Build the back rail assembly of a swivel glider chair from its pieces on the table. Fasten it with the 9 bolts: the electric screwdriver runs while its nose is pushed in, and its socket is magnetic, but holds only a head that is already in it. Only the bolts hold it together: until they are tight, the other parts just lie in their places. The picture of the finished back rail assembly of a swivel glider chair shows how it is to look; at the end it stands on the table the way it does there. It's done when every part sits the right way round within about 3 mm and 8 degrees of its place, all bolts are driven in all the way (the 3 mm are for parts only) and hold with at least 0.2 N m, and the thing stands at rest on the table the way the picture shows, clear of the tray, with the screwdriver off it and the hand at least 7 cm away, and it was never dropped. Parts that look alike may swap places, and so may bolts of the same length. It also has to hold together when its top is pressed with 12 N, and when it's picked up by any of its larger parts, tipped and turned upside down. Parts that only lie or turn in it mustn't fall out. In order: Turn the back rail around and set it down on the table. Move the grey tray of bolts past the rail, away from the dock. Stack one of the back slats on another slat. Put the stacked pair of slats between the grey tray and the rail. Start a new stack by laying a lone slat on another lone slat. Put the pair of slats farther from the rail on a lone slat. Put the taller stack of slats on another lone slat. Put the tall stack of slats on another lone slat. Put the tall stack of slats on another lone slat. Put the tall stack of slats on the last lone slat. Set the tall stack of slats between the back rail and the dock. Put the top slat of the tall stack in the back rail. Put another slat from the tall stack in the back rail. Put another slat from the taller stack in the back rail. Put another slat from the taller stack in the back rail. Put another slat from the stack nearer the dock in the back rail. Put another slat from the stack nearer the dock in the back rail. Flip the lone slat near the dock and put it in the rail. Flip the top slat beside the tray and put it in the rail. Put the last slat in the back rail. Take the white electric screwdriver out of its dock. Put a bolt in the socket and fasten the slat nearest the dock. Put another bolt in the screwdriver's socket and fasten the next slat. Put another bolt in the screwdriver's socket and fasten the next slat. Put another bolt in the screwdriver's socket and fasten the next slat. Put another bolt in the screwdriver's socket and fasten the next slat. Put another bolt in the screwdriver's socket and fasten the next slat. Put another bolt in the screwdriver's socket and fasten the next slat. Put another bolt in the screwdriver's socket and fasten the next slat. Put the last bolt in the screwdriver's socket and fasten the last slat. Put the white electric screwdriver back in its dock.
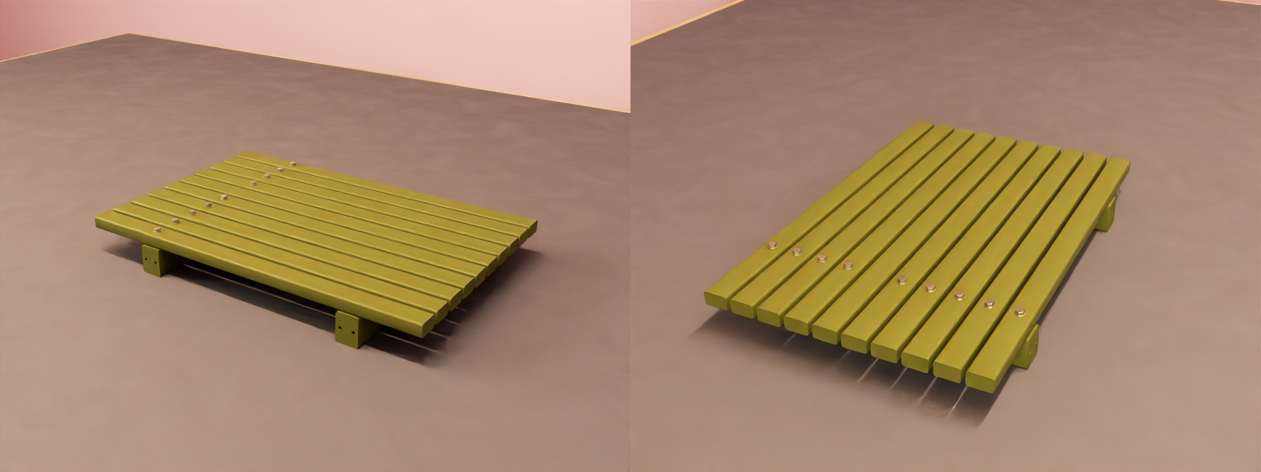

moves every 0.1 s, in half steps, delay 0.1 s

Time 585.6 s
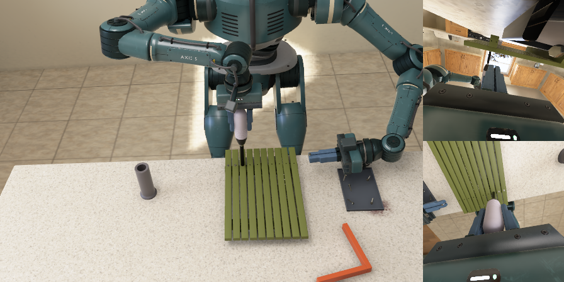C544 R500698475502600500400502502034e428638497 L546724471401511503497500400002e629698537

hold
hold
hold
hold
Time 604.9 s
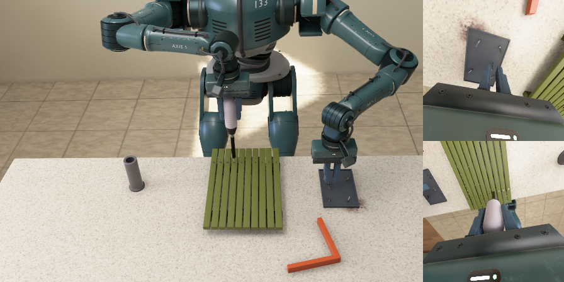C540 R495695507502600501400502508034e425639534 L561737484502600501400502504012e614682536

R500506510 L500538510500498500500
R500504510 L500538508
R500502506 L500526504500498500500
R500502502 L500514502
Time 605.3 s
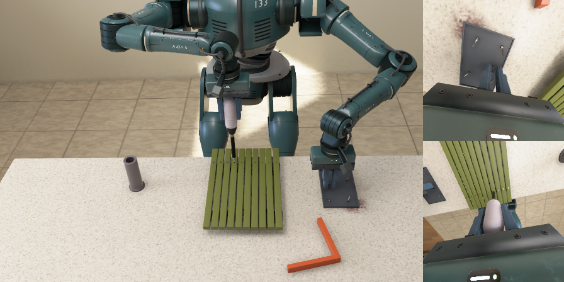C540 R495696508502600501400502508034e425640534 L561744486502600501400502502012e614685538

R500502500 L500508500
R500502500
L500502500
R500500500 L502502500
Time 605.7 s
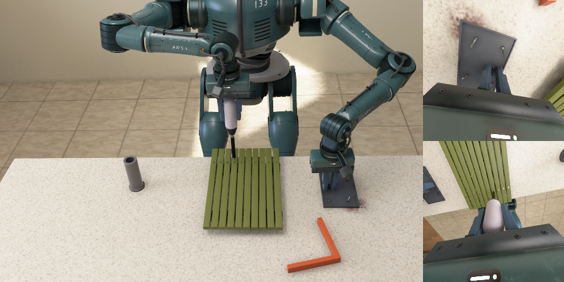C540 R495697509502600501400502508034e424640534 L561746486501600501400501502012e614686538

L502502500
L502502500
hold
hold
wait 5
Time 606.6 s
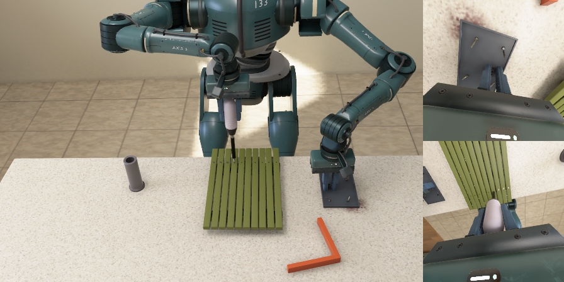C540 R495697509502600501400502508034e424640534 L561747486501600501400501502012e614686538

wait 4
R500502500
R500506500
hold
R500500498
hold
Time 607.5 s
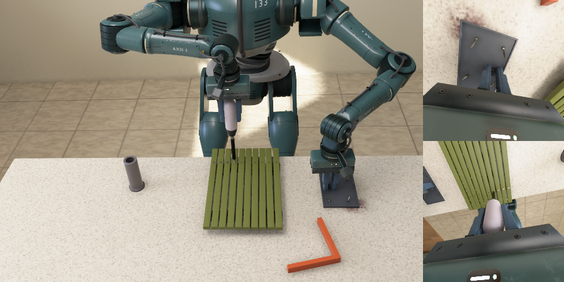C540 R495698509502600501400502508034e424641534 L561747486501600501400501502012e614686538

hold
hold
hold
hold
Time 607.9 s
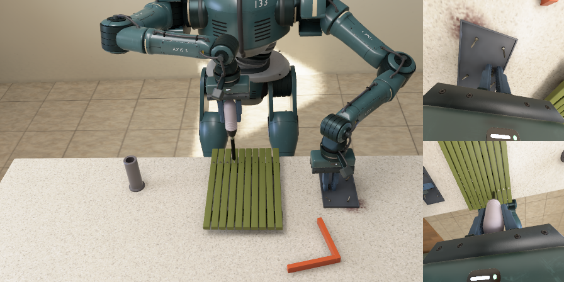C540 R495698508502600501400502508034e425641534 L562747486501600501400501502012e614686538

hold
L500500500500500500488
R500500502
R500502502
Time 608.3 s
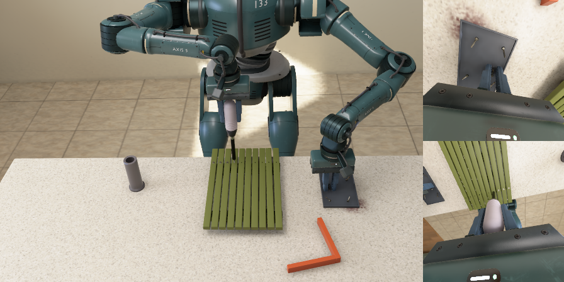C540 R495698508502600501400502508034e425641534 L562747486501600501400501502012e614686538

R500504500
R500504500e502494500
R500502500 L500496500
R500502500 L500490500
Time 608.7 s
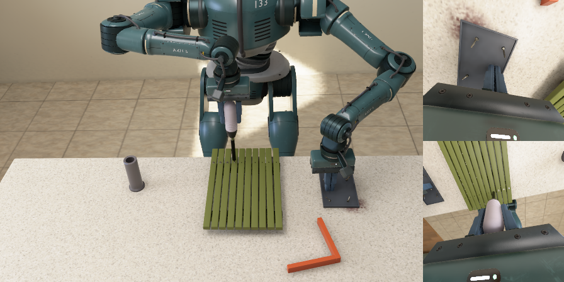C540 R495700509502600501400502508034e425641534 L562747486502600501400501502002e614686538

L500472500
R500502500 L500454502
L500454502
R500502500 L500464500
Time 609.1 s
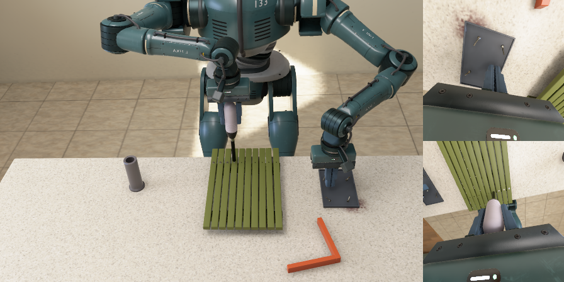C540 R495700508502600501400502508034e425641534 L562741486502600501400502502002e615684538

R500504500 L500480498
R500506500
R500510500
R500512500 L500500500
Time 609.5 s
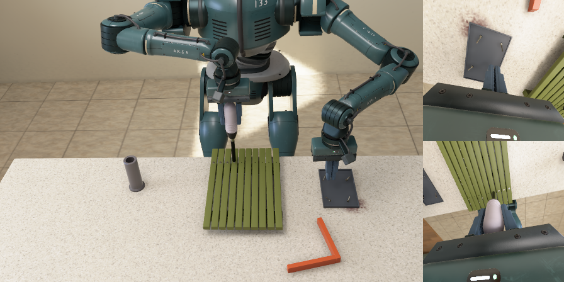C540 R495701509502600501400502508034e425641534 L562736486502600501400502502002e615682537

R500512500
hold
R500510500
hold
